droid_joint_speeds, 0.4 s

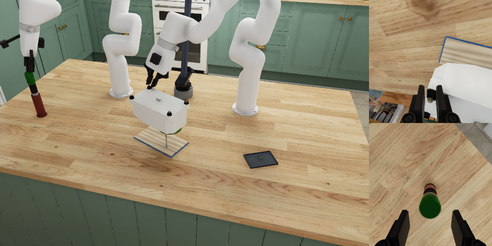R joints 1 -36 -38 142 -30 55 25, 348 -599 259, 19 -20 -96, -70 -71 0, 58. L joints 41 -19 18 145 7 29 -138, 296 -53 227, 25 -33 -91, 25 93 -27, 16. Camera 1362 370 815, -79 -21 -58, -26 97 0

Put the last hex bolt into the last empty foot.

[0.00, 0.00, 0.00, 0.00, 0.00, 0.00, 0.00, 0.35, 0.01, -0.08, -0.05, -0.10, 0.03, 0.20, -0.02, 0.82]
